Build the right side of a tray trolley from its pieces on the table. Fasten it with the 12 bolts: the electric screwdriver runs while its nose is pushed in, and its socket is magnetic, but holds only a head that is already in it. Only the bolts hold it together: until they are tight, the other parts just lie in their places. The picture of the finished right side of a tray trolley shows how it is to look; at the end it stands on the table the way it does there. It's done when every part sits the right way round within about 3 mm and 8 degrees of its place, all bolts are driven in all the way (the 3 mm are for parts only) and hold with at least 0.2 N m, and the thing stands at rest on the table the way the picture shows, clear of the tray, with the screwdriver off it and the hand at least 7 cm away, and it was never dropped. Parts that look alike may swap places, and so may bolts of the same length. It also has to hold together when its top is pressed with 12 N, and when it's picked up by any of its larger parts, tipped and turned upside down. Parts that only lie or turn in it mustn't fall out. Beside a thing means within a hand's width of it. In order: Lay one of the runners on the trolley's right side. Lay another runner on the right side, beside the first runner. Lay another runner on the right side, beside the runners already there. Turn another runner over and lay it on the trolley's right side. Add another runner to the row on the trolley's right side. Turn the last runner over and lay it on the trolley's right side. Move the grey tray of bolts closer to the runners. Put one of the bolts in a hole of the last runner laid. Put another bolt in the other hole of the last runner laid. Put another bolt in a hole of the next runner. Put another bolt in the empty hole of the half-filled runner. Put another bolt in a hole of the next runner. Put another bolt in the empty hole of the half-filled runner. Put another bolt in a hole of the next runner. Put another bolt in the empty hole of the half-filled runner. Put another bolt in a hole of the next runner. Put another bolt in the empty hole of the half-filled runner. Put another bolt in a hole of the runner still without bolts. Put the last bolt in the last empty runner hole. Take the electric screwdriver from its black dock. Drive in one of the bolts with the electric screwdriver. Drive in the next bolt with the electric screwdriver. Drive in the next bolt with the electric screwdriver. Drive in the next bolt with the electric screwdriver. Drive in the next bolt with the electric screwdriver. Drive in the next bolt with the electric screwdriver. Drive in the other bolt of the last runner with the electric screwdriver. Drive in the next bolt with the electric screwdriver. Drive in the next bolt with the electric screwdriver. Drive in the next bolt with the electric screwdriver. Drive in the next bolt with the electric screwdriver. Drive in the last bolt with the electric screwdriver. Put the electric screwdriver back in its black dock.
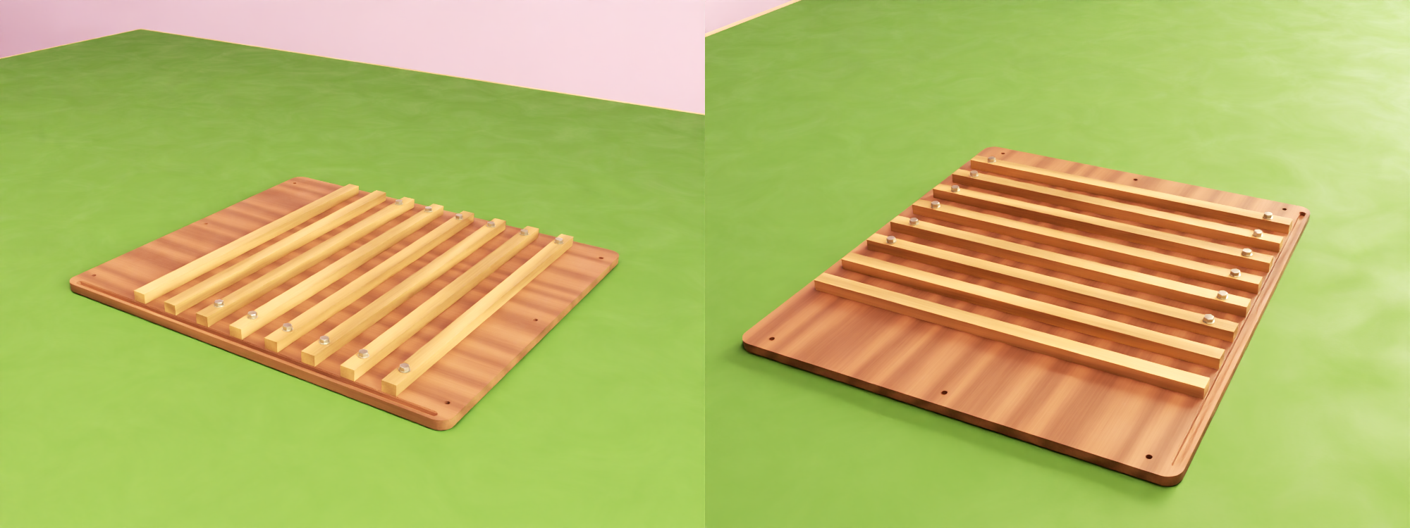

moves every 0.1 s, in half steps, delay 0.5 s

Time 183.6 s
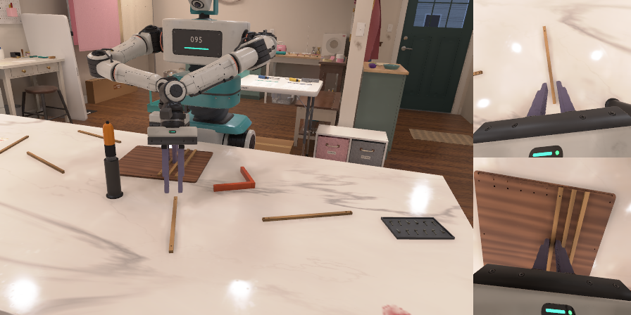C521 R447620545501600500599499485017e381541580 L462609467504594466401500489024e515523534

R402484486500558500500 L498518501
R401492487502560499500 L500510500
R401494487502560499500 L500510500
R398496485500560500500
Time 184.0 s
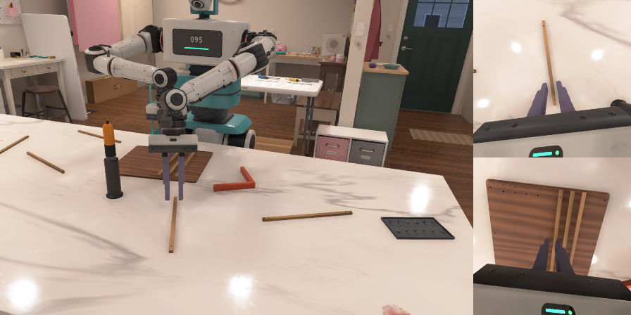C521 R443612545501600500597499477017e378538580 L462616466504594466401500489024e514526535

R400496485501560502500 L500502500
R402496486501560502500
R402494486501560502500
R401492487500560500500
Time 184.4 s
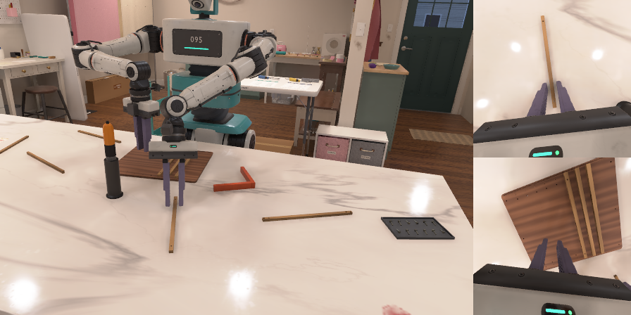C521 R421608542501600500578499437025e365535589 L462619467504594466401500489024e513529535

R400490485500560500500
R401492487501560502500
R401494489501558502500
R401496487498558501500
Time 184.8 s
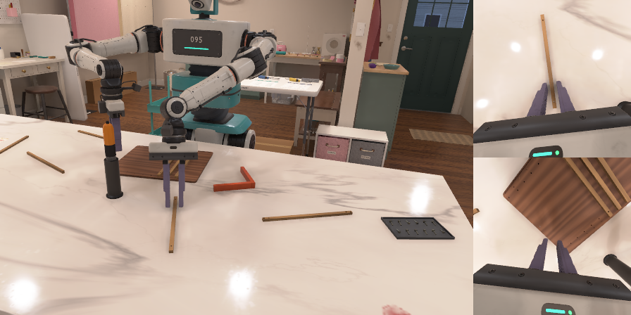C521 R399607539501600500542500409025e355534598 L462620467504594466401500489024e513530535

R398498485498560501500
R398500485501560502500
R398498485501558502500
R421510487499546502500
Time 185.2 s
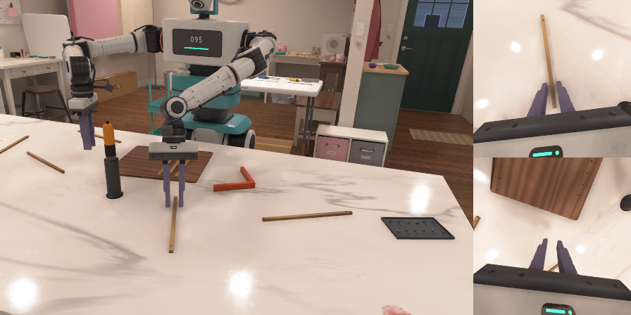C521 R377605536501600500496500400025e350533605 L462620467504594466401500489024e513530535

R459532493499526502500
R487538498
R498520501
R500504500
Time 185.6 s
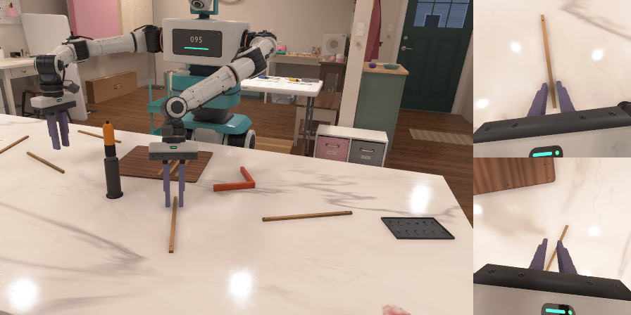C521 R352604532501600500448501415025e348532607 L462620466504594466401500489024e513530535

R500500500500500500500 L500500500
hold
hold
hold
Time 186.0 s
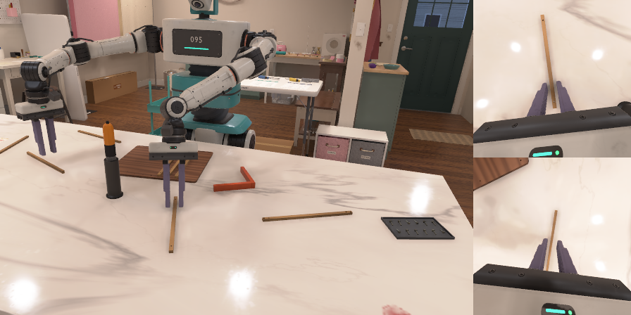C521 R346610532500600500438500422025e349534606 L462620466504594466401500489024e513530535

hold
hold
hold
hold
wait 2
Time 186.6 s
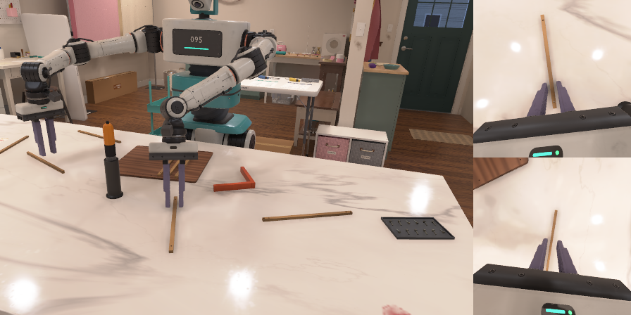C521 R346610532500600500438500422025e349534606 L462620466504594466401500489024e513530535

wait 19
L500500500500500500476
hold
hold
hold
hold
hold
L500488500
L499462502
L493448521500502500500
L486456554500504500500
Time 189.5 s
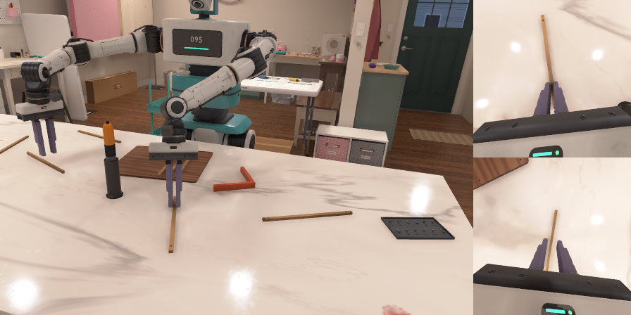C521 R346610532500600500438500422025e349534606 L462620466504594466401500489009e513530535

L484472582502506499500
L483488594502508499500e523458500
Re498500501 L482496599502508499500
L481498601502506499500
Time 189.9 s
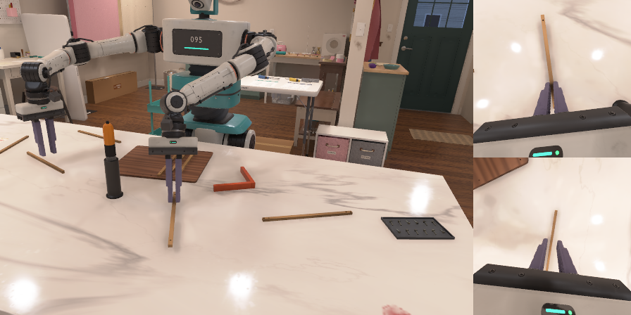C521 R346610532500600500438500422025e349534606 L461615467504594465401500489009e514527535

L481496601502506499500
L482500603502508499500
L479496600502508499500
L477496596502508499500
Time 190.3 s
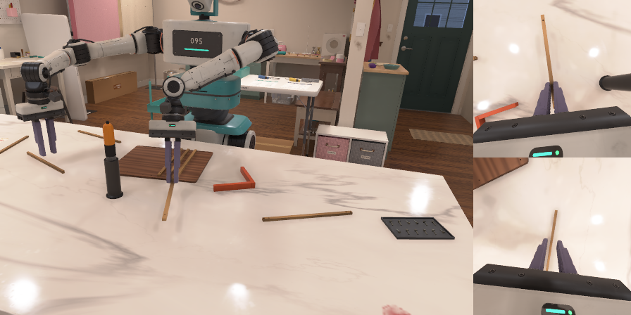C521 R347611532500600500438500422025e349535606 L458610485502594465400500495009e520517534

L478496598502508499500
L479498600502508499500
L480498604500508500500
L482500603500508500500
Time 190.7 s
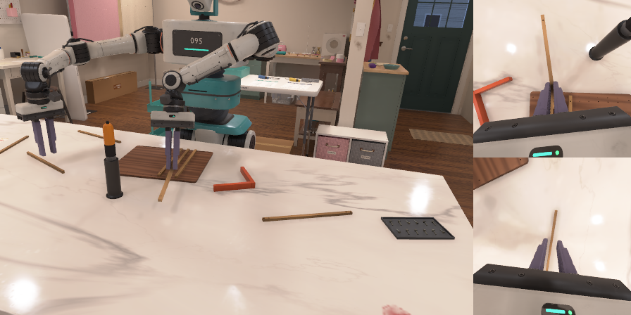C521 R346610532500600500438500422025e349534606 L453608510499594465400500501009e520511534

L481500601502508499500e448496513
L479500600502508499500
L478504598500508500500
L480514591500506500500
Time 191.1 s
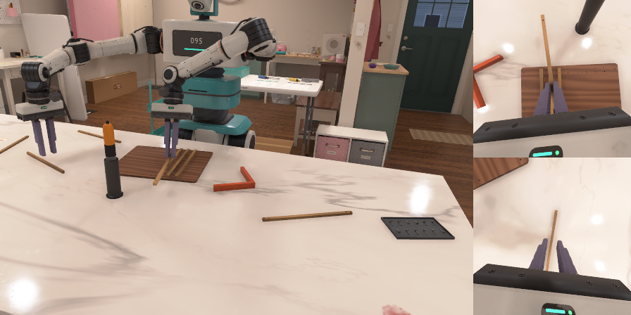C521 R346610532500600500438500422025e349534606 L449608529498594466400500506009e516509535

L485526571502504499500
L493538535
L500538508500502500500e485518506
L502526499
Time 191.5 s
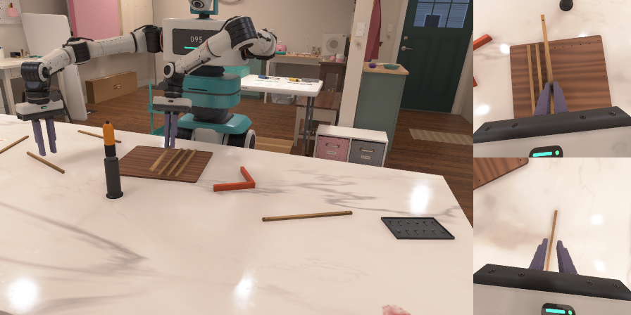C521 R346610532500600500438500422025e349534606 L444608554495594466401500513009e501509539

L502512499
hold
hold
hold
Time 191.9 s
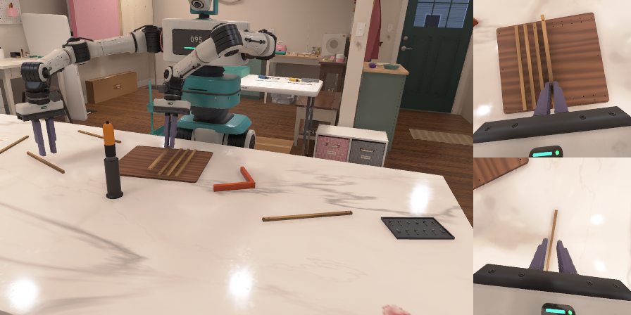C521 R346610532500600500438500422025e349534606 L442614564495594466401500515009e494514542

hold
hold
hold
hold
hold
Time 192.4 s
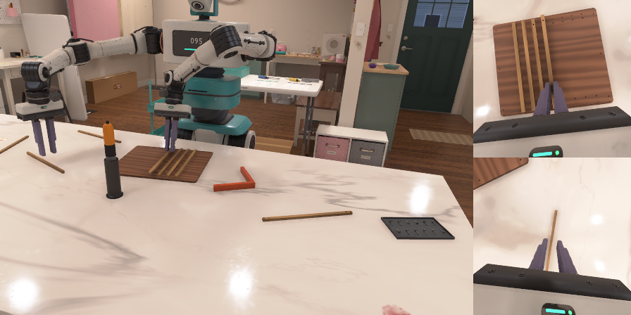C521 R346610532500600500438500422025e349534606 L442617564495594466401500516009e493515542

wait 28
L501500502
hold
L501502502
L502506501
L502506501
L501506502
L500506500
L499506498
hold
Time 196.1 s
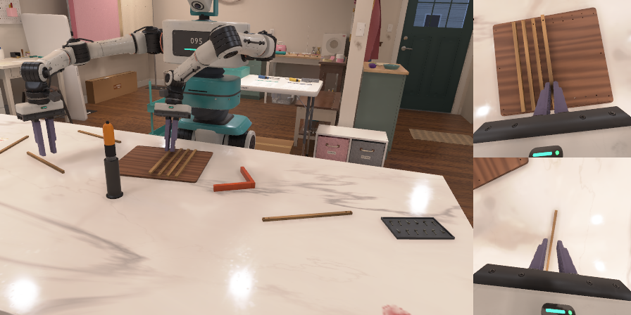C521 R346610532500600500438500422025e349534606 L442617564495594466401500516009e493516542

hold
hold
hold
hold
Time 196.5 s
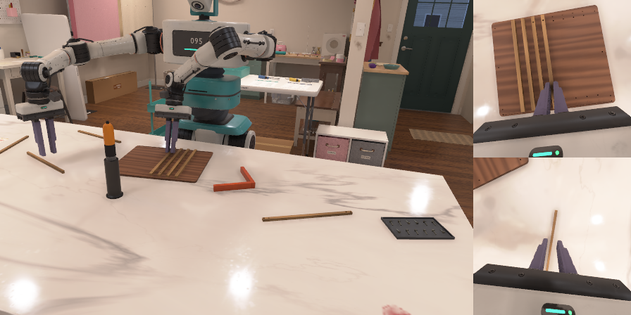C521 R346610532500600500438500422025e349534606 L443618564494594466401500516009e493517542

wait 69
L502502499499500498514
L502502499499500498509
hold
hold
hold
hold
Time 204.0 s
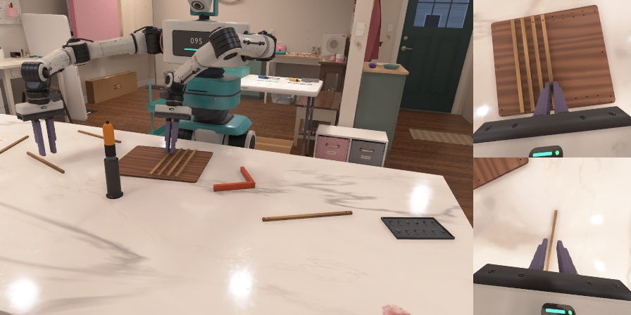C521 R346610532500600500438500422025e349534606 L443618564494594466401500516009e493517542

hold
hold
R500502500 L498500501
R500516500 L498486501
R501536502 L498468501
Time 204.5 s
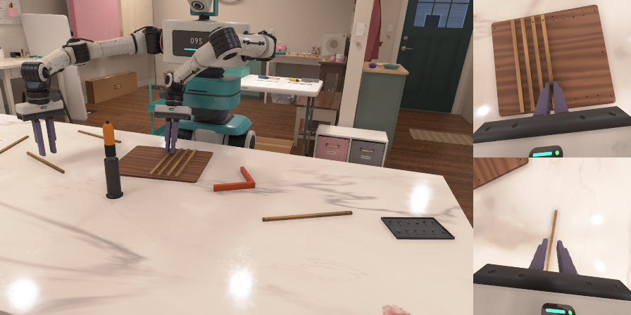C521 R346610532500600500438500422025e349534606 L443618564495594466401501516018e492517542

R501542502 L500458500
R501536502 L498456501
R501524502 L499458498
R501516502 L499460498
R500510500 L500474500
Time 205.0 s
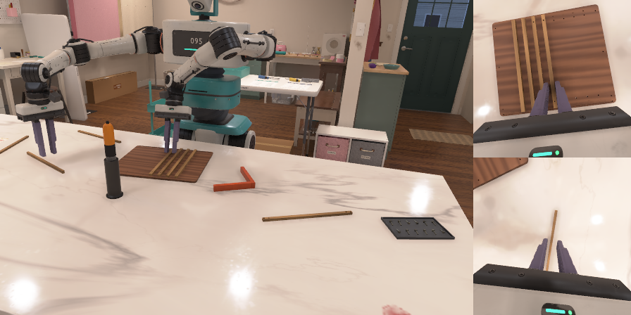C521 R346611532500600500438500422025e349535606 L443617564495594466401501516018e492516542

R498508499
R499506498 L499500498
hold
hold
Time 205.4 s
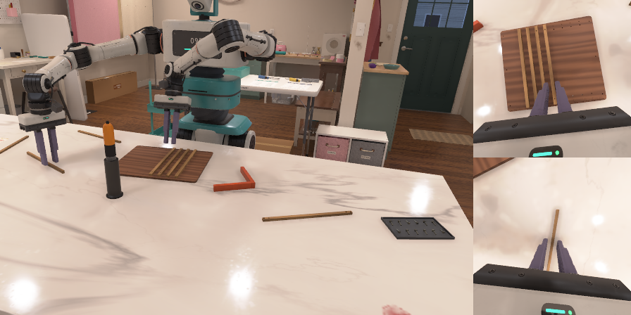C521 R347620532500600500438500422025e350539606 L443607564495594466401501516018e496509542

hold
hold
hold
hold
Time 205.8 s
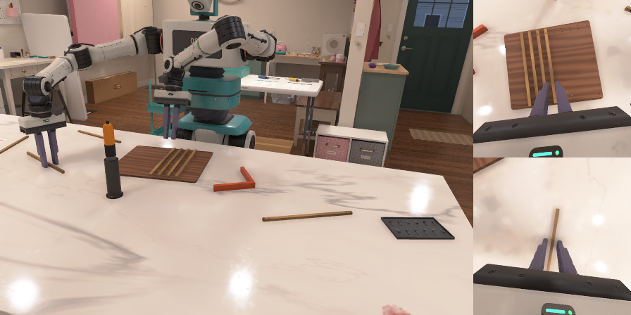C521 R346621532500600500438500422025e351539605 L443605564495594466401501516018e496509542

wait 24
R500500500500500500475
hold
hold
hold
hold
hold
L500500500500500500509
R500482500 L498486492508504506500
R500452500 L495466476518510512500e574480475
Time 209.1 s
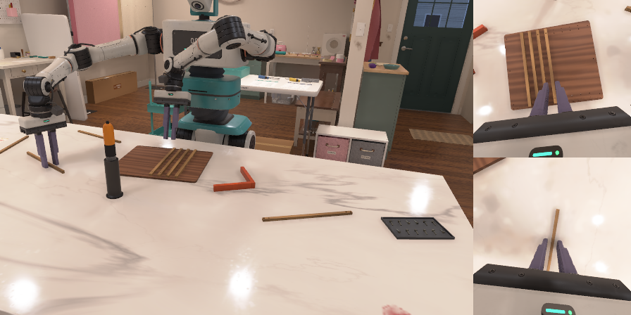C521 R347621532500600500438500422016e351539605 L443605564495594466401501516018e496509542

R517428501495492497500 L493446462530514516500
R541420507488480495500 L489430455538516523500
R567424510483470490500 L488420449541518526500
R589436512478460488500 L490418449541520526500
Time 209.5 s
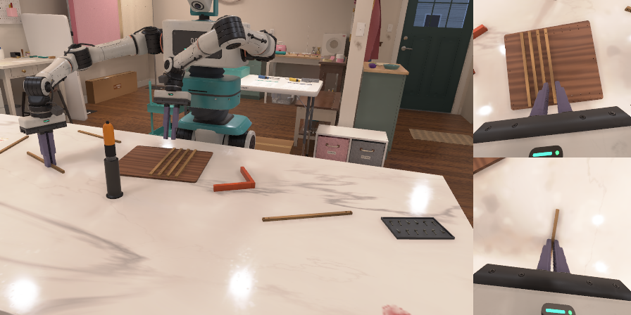C521 R346620532500600500438500422006e350539606 L442603563493594468401499517018e499508541

R599448513477454486500 L490416449541520526500
R601452513475454484500 L490416449541520526500
R601452513474454482500 L489416447541522526500
R602452517475452484500 L490416449541522526500
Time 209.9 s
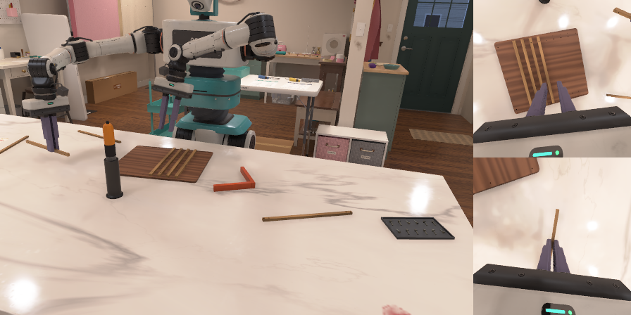C521 R353605533502600493446495416006e346534610 L441591555478597491405481524027e519506536

R602452517475452484500 L490424457538518523500
R602456517475452484500 L493440467530514518500
R602454517475452484500 L495464481518510512500
R604448516475454484500e499498502 L496486493507506504500
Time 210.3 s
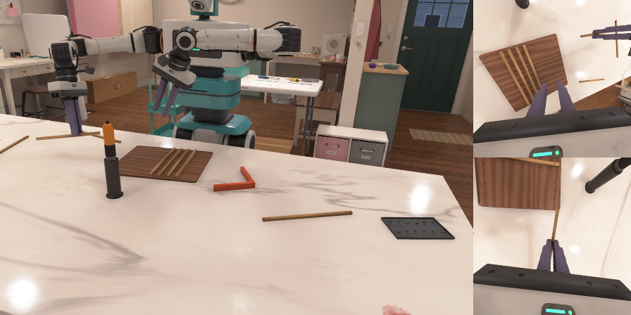C521 R377592536519595476480480404006e341532623 L438570542459587529417452528027e540515534

R603444518475454484500
R603444518473452485500
R601446519473452485500
R599448520475454484500
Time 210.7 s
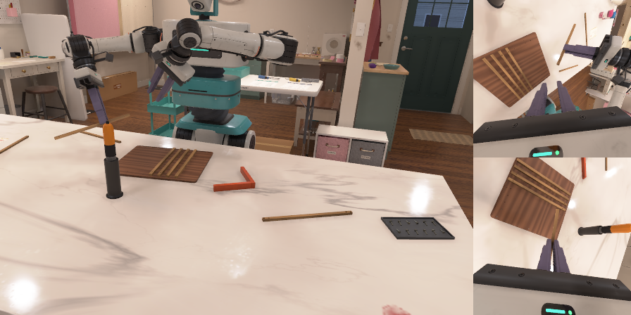C521 R396583539537588469508464407006e340532627 L437557534452572551427435523027e536519533

R588454518477458486500
R573462515480466489500
R548476509488478493500
R520490505
